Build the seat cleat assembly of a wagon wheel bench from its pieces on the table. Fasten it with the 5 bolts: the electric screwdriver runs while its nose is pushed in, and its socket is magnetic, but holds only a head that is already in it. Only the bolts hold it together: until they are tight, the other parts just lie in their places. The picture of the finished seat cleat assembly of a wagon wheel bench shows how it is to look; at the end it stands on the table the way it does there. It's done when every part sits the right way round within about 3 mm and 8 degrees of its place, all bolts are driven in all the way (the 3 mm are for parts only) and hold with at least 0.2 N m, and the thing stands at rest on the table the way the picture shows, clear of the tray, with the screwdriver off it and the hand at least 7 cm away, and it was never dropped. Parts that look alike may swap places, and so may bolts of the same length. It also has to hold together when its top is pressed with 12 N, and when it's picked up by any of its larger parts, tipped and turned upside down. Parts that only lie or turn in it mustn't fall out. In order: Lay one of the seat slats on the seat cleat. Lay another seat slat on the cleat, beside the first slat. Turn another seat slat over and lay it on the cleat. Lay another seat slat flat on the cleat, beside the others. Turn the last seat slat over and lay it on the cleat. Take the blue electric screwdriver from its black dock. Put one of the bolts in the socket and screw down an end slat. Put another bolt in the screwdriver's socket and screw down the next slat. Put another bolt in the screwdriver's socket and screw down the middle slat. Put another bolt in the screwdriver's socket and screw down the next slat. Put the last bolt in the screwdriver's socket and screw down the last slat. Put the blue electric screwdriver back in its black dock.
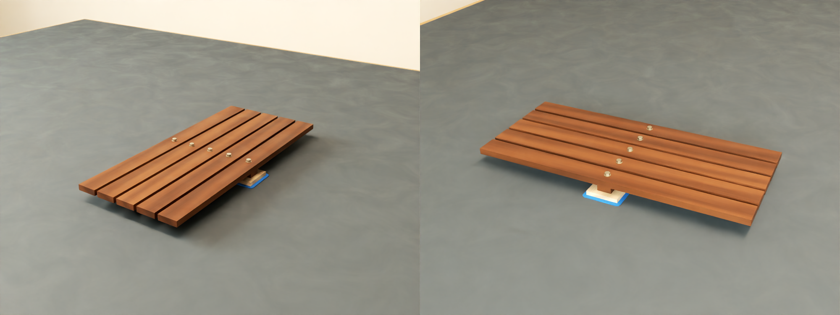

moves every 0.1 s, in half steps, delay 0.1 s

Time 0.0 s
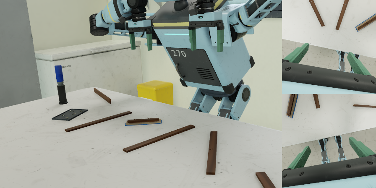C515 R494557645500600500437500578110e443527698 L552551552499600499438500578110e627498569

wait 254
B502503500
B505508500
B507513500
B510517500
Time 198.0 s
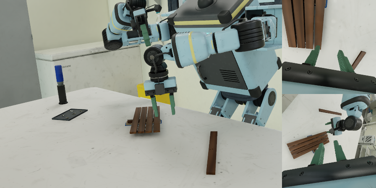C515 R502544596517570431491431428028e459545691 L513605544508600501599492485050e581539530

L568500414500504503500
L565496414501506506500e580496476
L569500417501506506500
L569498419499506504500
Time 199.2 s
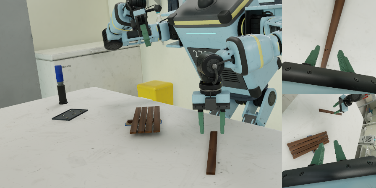C515 R502544596517570431490432428028e459545691 L545610504500600502597500477050e619541520

hold
hold
L500500500
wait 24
L500500500500500500496
L499506504
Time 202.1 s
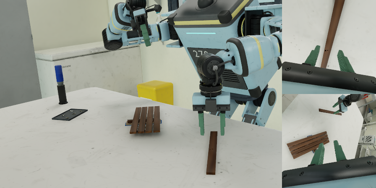C515 R502544596517570431491432428028e459545691 L545611504500600502597500476050e619541520

L501514508
L504528518
L504538524
L504540521
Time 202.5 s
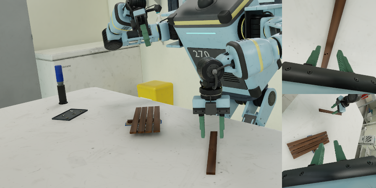C515 R502544596517570431491432428028e459545691 L546615507500600502597500476046e620542520

L503534512499498502500
L502524507
L502516501500500500500
L500508500
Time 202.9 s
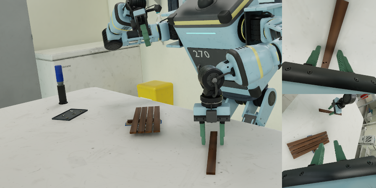C515 R502544596517570431491432428028e459545691 L546621509499600501597501477046e620545520

hold
hold
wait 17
L500500500500500500460
L500500500500500500460
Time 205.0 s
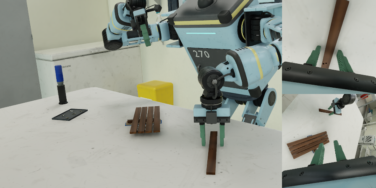C515 R502544596517570431491432428028e459545691 L546622509500600501597501477046e620546520

L500500500500500500460
L500500500500500500470
hold
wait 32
R500500500498500499522 L500498500
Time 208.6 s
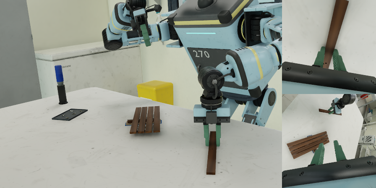C515 R502544596517570431491432428028e459545691 L546622509500600501597501477023e620546520

R496504499497500495500 L502494501
R490508500493500487500 L500486503
R482516501487500474500 L498472503e502482497
R473524502481500462500 L495460506502500501500
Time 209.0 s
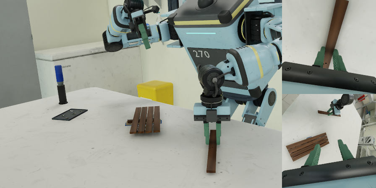C515 R501545596522566428486429431050e459547693 L547620510500600501597501477023e620545520

R468530502479500453500e515582565 L491450518506498505500
R465528503477498446500 L480442528513496510500e509484502
R461536505476496440500 L469444549522494515500
R456540504478494437500 L461450569531490519500
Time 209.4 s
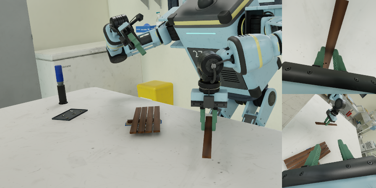C515 R494551596543542420460430441050e461564705 L543609514494600508597507479023e622541520

R460534502479490440500 L453444575534490524500
R468532498482488445500 L452444577537490524500e506498499
R483524489488490457500 L451442578539490525500
R498518480492492468500 L448440582542490528500
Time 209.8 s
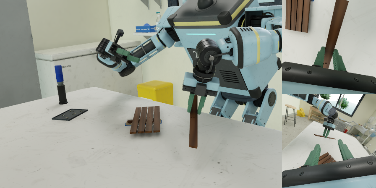C515 R486558597560509420437444446050e470583709 L534597530477592531596527491023e623541520

R514508473494496482500 L450438580541490525500
R522506469496498492500 L452442580540490524500e497508500
R521502473 L448438582541492525500
R514502483 L448436582543492523500
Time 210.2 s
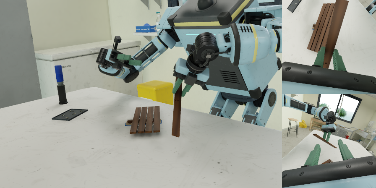C515 R489560591563498422432450447050e474590703 L523584548458574553589545508023e623543520

R505502491 L451438578542492521500
L453438575541494522500e482520501
L454436578543494523500
L451434581544496522500
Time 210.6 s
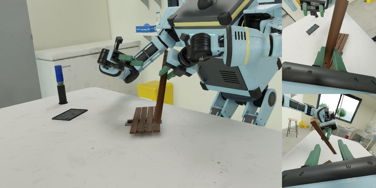C515 R490560589563498422432450447050e474591701 L514572562446550568581552525023e620547520

L454436578542496521500
L456440572541498519500e460564515
L463446560538498517500e460576522
L467454551532498515500e460574525
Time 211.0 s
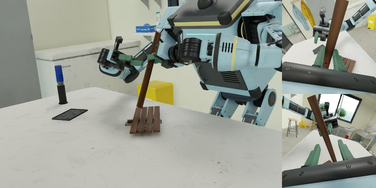C515 R490560589563498422432450447050e474591701 L503557581439515578572553546023e612556522

L477470535523498510500
L487482520512500507500
L494492508506500505500
L498498503
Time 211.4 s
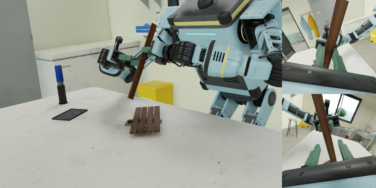C515 R490560589563498422432450447050e474590701 L499551587438501578568550553023e606567526

hold
hold
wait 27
R504500498
R509500492501500498500
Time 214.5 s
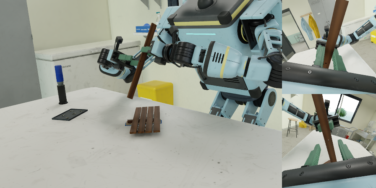C515 R490560589563498422432450447050e474590701 L498551587438499578567550554023e605568526

R514498486503500500500
R519496479
R520498478e495494483
R515500484
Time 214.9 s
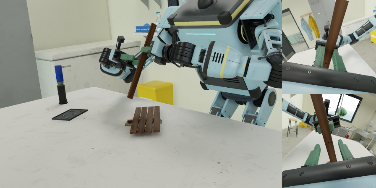C515 R492560586563499422432451446050e474590698 L498551587438499578567550554023e605568526

R507500491
hold
hold
R500500500500500500460
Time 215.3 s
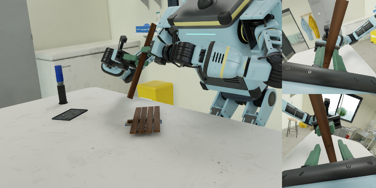C515 R495560584563499422432451446050e474590697 L498551587438499578567550554023e605568526

R500500500500498500460
R500500500500498500460
R500500500500500500473
hold
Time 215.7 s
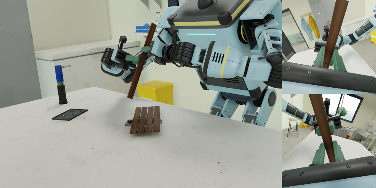C515 R495560584563499423432451445024e474590696 L498551587438499578567550554023e605568526

hold
hold
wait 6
L500500500500500500522
hold
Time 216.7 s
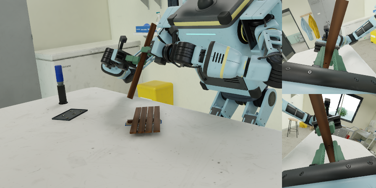C515 R495560584563499422432451445024e474590696 L498551587438499578568550554025e605568526

hold
hold
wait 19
R498500503 L504500495
R494500508503500500500 L506500489
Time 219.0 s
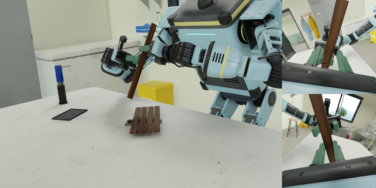C515 R495560584563499422432451446024e474590696 L498551587438499578568550554045e605568526

R489506511508500499500 L513500480
R484514510517500498500 L520500472e523512500
R482528506534498496500 L529498464
R483536502547498496500 L535498456
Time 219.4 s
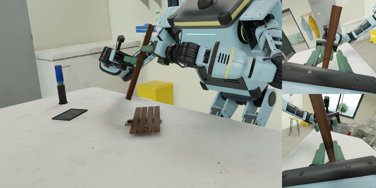C515 R492562586563506423432457441024e472588699 L502551583438499578568550554045e609569526

R484542498555502495500 L533494458
R487546494559504496500 L526492467
R485550493561506497500 L517492478e516506502
R485550490562510498500 L510492487
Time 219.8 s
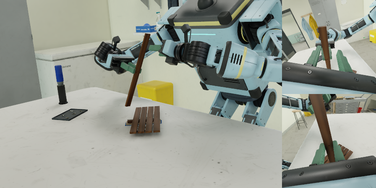C515 R489571585563534430430486430024e466577697 L508550574438499578567550554045e616570525

R483552489564516500500 L504494495e500508503
R482552491564518502500
R481550492563522504500e491444450
R482548491561524507500
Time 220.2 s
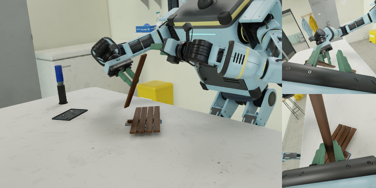C515 R485581583557561444423515438024e463567688 L509549573438499578568550554045e617571526

R482548491559526509500
R483548492558530510500
R482546494556532516500
R481546495554534519500
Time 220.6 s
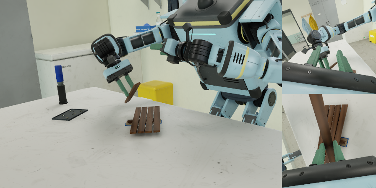C515 R481593581542586470411533469024e464557676 L509549573438499578568550554045e617571526

R482544496548532517500
R484544498539526515500
R487546497527520514500
R492548497520514511500e518500468
